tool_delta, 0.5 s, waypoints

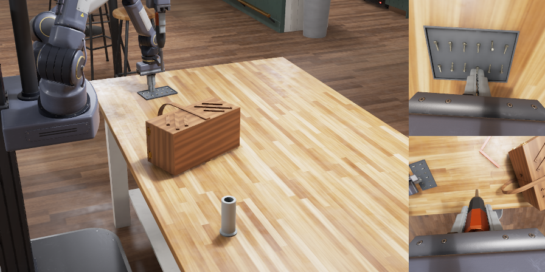R -159 547 2003, 0 100 0, 34 0 -94, 32. L -234 898 2322, 0 100 1, -88 1 -47, 2. Base. Camera 1673, 0 44 90, 100 1 0

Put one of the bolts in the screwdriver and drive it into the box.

R500500499500500500469 L599525433517557483498 B500500500
